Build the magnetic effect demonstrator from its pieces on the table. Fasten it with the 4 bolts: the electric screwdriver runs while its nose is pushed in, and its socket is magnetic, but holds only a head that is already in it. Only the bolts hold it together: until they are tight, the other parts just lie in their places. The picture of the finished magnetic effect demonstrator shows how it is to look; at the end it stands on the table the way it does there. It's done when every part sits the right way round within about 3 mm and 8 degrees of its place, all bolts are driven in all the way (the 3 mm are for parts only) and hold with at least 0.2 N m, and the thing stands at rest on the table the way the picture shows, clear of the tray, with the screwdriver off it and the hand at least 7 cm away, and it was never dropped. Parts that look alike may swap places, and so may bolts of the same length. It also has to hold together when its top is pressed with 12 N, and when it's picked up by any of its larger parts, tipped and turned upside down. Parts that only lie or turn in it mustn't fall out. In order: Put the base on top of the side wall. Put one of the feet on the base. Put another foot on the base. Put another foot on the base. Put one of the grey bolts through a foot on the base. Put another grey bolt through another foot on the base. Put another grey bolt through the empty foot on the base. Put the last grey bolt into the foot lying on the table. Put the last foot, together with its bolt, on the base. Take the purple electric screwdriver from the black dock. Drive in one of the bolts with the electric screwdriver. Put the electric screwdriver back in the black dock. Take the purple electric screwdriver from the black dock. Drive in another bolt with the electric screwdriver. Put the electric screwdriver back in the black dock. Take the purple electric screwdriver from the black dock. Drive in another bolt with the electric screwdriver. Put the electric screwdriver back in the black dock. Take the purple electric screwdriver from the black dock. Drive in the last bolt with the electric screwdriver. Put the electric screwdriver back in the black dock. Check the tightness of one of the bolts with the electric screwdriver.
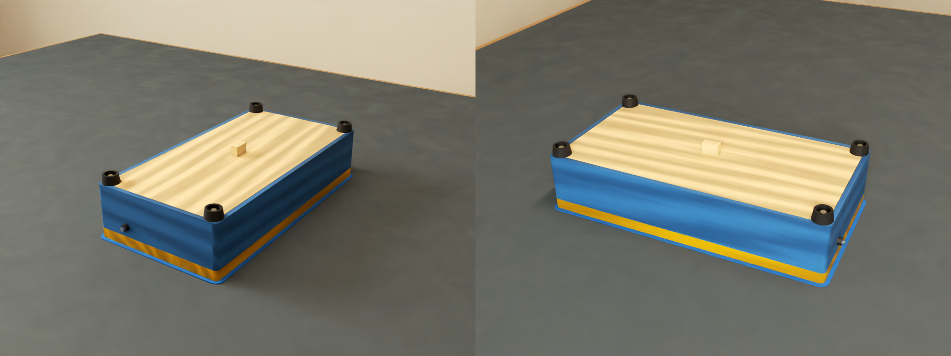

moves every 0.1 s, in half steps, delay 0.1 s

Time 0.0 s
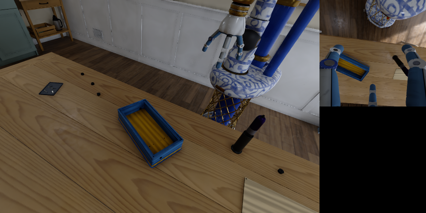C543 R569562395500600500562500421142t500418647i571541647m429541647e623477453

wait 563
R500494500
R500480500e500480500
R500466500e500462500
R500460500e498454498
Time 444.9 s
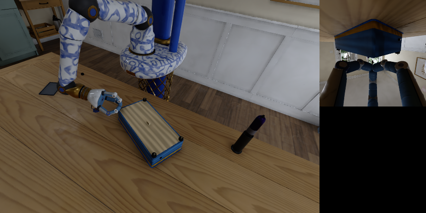C543 R470622376596524485525451584000t500491631i506504630m493504630e438534407

R500508502
R498510500
R500508500
R500506500m509493490
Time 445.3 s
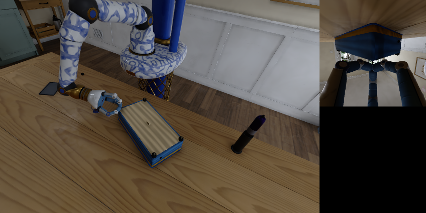C543 R470623376596524485525451584000t500491631i506504630m493504631e438535406

R500506500
hold
hold
hold
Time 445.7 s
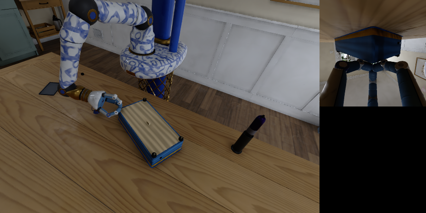C543 R470624376596524485525451584000t500490631i506504630m493504630e438536406

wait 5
R500502502
R500504502
hold
Rt500503498i497497498m505497495
R500498500t500501500i499500500m501500500
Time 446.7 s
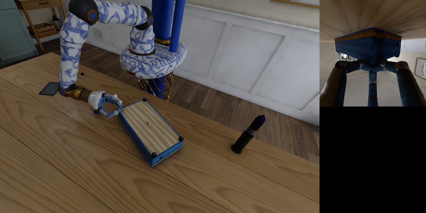C543 R470625376596524485525451584000t500490631i506504630m493504630e438536406

Rt500499500i501500500m499501500
Rt500498500i502501500m498501500
Rt500497500i503501500m497501500
Rm498501500
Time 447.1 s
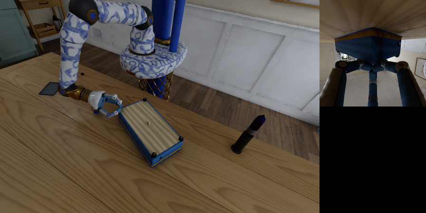C543 R470625376596524485525451584003t500489631i507504630m492505631e438536406

Ri503502501m498501501
Ri503502501m498501501
Rt500497500i505502501m496502501
R498498500t500497501i504502501
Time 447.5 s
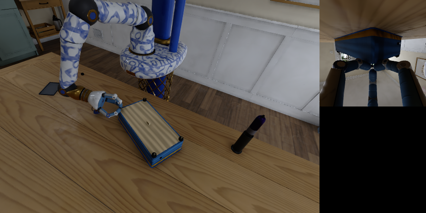C543 R470625376596524485525451584009t500487632i510506631m490506631e438536406

R498496500t500494501i506503501m495503501
R500494502i504502501m496502501
R500492502498496504500
R500488500491492511500
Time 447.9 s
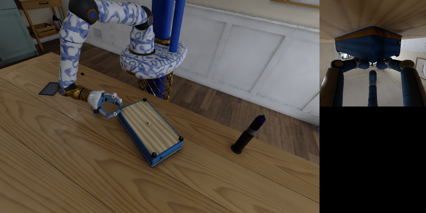C543 R469624376596524485525452584021t500481633i516509633m485509633e438535406

R500486498486488519500
R500486498482484522500
R500486498482482522500
R502488498482480520500
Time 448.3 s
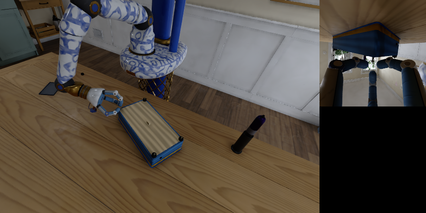C543 R469621376593536491523465591022t500481633i516509633m484509633e442527406

R502490498482480520500
R500494498482480520500
R498496498482480520500
R500500500482478520500
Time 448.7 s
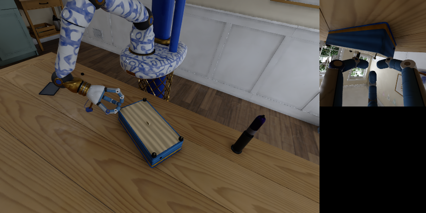C543 R469620376587549498513480597022t500481633i516509633m484509633e447520406

R500500500482476518500e531478495
R500498498482476518500
R500498498482476518500
R502500500482476518500
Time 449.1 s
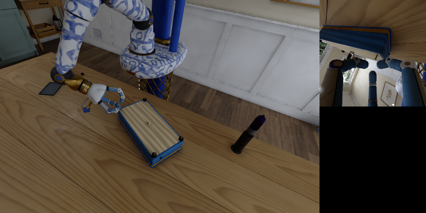C543 R469620376579560505498494600022t500481633i516509633m484509633e453516406

R502498500482476516500
R500498498482474516500
R500498500482474516500
R502500500482474516500
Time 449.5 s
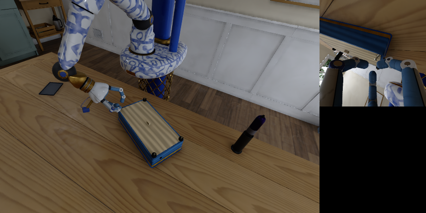C543 R469621376570571510479506598022t500481633i516509633m484509633e458511406

R502500500482474516500
R502500500482472516500
R502498500482472516500
R502498500482472518500
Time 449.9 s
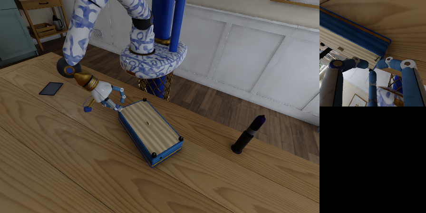C543 R469621376559580513459515590022t500481633i516509633m484509633e463506408

R500498500482472518500
R502500500482472516500
R500500500484470516500
R500498500484470518500
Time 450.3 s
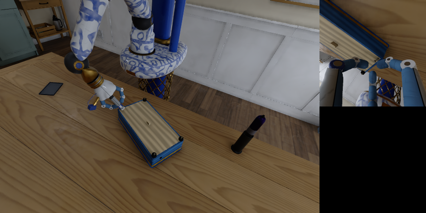C543 R468622376545588513440520577022t500481633i516509633m484509633e468501410

R502498502484470518500
R502498502484470518500
R502500500484470518500
R500500500484470518500
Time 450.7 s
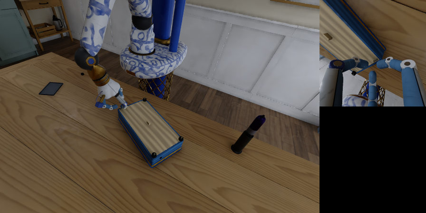C543 R468622377530595510422519559022t500481633i516509633m484509633e474497413

R502500502486468519500
R502498502488468521500
R502500500488468521500
R502500500488468521500
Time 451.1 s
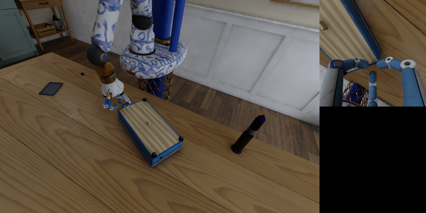C543 R468622377515599506408512537022t500481633i516509633m484509633e480493416

R502500502490472519500
R502498502492476517500
R500500500495482514500
hold
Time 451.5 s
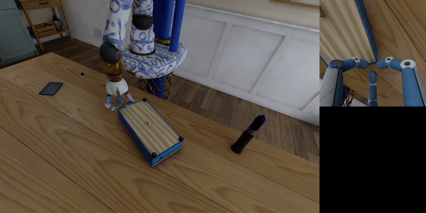C543 R467622377501600501402501518022t500481633i516509633m484509633e485491418

R500500500
hold
hold
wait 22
R500506500
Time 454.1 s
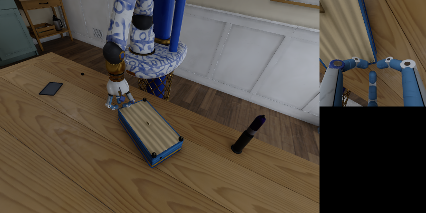C543 R467622377500600500401499516022t500481633i516509633m484509633e486491418

R500514500
R500518500
R502518502
R502516502
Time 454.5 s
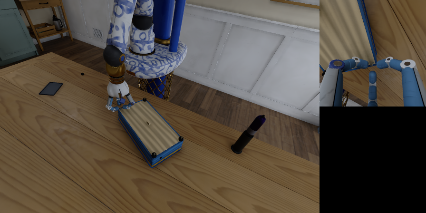C543 R468626377500600500401499516022t500481633i516509633m484509633e485493416

R500514500
R500508500
R500502500
hold
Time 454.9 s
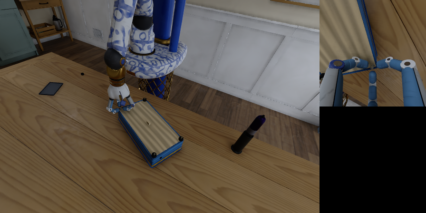C543 R468628377500600500401499516022t500481633i516509633m484509633e485494414

Rt500501499i499500499m501499499
Rt500503499i496498498m504498498
Rt500504498m505498497
R498498500i496498498m504498498
Rt500503499i497498498m503498498
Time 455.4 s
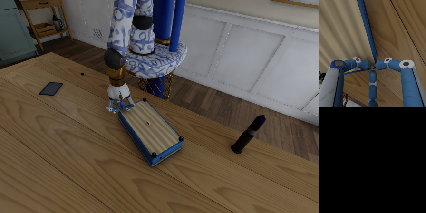C543 R467627377500600500401499516014t500484631i513507631m488507630e485494414

hold
Ri498499500m502499500
Rt500501500
hold
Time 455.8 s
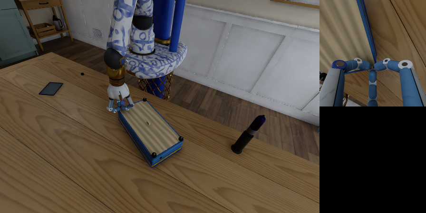C543 R467627377500600500401499516010t500486631i511506630m490506630e485494414

Rt500502500i498499500m501499500
R498500500m502499500
Rt500502500
hold
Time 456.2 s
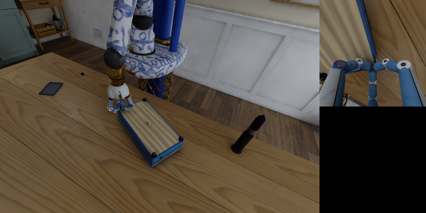C543 R467627377500600500401499516006t500488631i509505630m491505630e484494414

Rt500502500i498499500m502499500
hold
hold
Rt500502500i498499499m502499499
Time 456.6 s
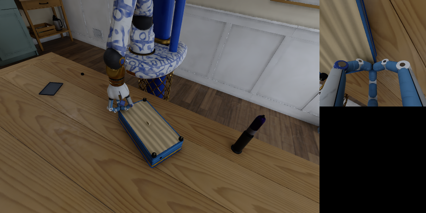C543 R467627377500600500401499516004t500489631i508505630m492505631e484494414

hold
hold
R500500502t500502499i498498499m502498499
hold
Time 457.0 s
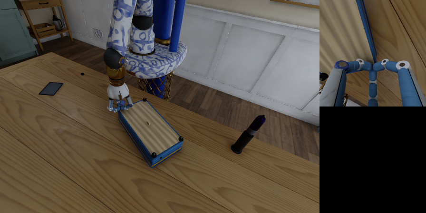C543 R467627377500600500401499516003t500490631i508505630m493505630e484494414

hold
R500498500i497499499
Rt500502499
R500496500
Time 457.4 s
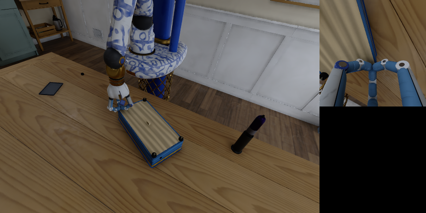C543 R467627377500600500401499516002t500490631i507504631m493504630e484494415

R500494500t500502499m502500499
R500494500i498498499m503500499
hold
hold
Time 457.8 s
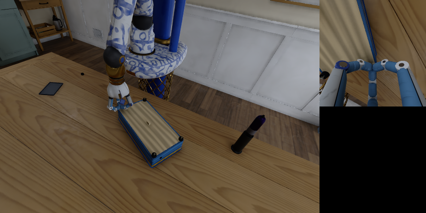C543 R467626377500600500401499516001t500491631i507505631m493504631e485493415

Ri497498498
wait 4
Rm504500498
hold
hold
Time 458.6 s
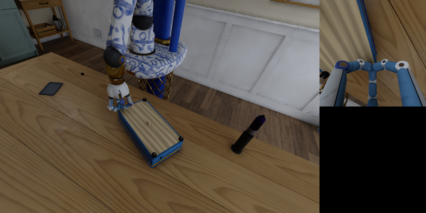C543 R467626377500600500401499516001t500491631i507504631m493504631e485493415

Rt500502500
hold
hold
Ri496497497
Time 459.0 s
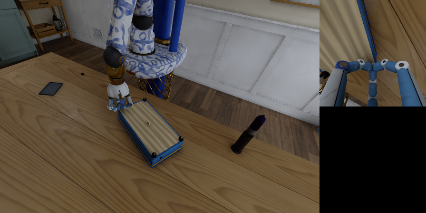C543 R467626377500600500401499516001t500492631i507505631m493504631e485493415

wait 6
Rm505500498
hold
hold
hold
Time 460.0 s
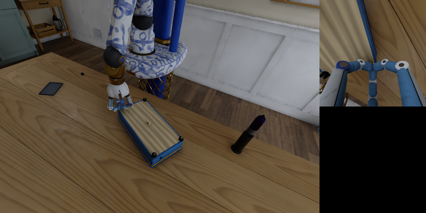C543 R467626377500600500401499516001t500492632i507505632m493504632e485493415

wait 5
Rt500501500
hold
hold
hold
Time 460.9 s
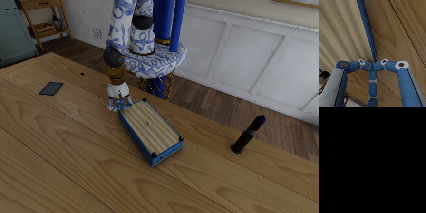C543 R467626377500600500401499516001t500492632i507505632m494504632e485493415

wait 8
R500496500
R500488500
R498476502i495497496
R493464507
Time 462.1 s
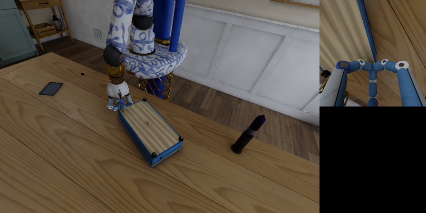C543 R467624377499600500401499516001t500492632i507505632m494504632e485492417

R482462520
R468468533
R451480547
R437492566
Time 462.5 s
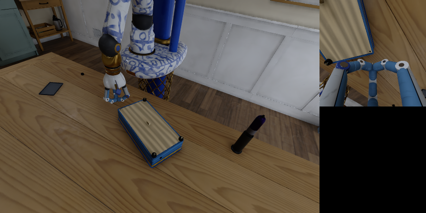C543 R461617384500600500401500516001t500492632i507505632m494504632e482486424

R428498577
R427500579
R426500577
R426500575
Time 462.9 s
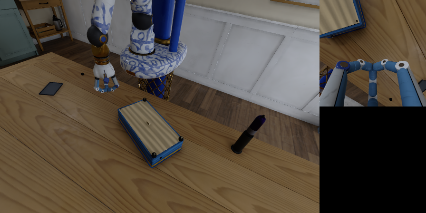C543 R445617400500600500401500516001t500492632i507505632m494504632e471483430

R426498577
R426498577
R426498577
R428500577
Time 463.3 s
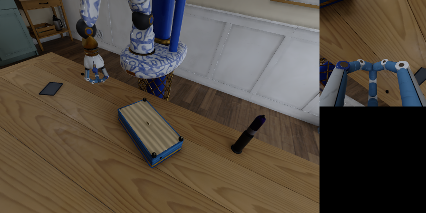C543 R430616416500600500401500516000t500492632i507505632m494504632e461481438

R427502583
R429502587
R429500587
R429500583
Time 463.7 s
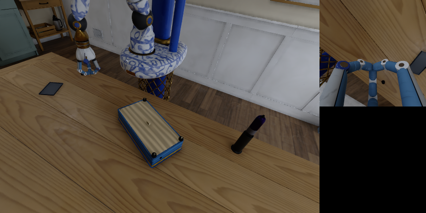C543 R415617435500600500401500516000t500492632i507505632m494504632e450481446

R429500581
R431500581
R438506578
R444518573
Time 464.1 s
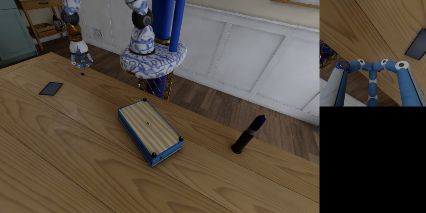C543 R400617452500600500401500516000t500492632i507505632m494504632e441484454

R449538565
R454560556
R461568546t500500501
R470564537
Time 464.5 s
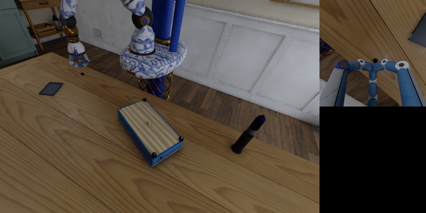C543 R391628464501600500401501516001t500492632i507505632m494504632e427493460

R479548528
R486534519
R493518509t500501499i494497496m505500497
hold
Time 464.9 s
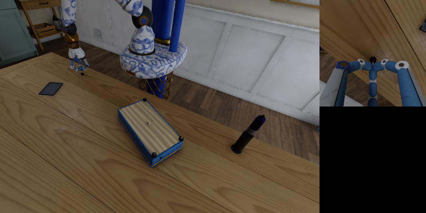C543 R387636469500600500401500516001t500491633i507505632m494504632e420499464

hold
Rt500501500
R500500500
hold
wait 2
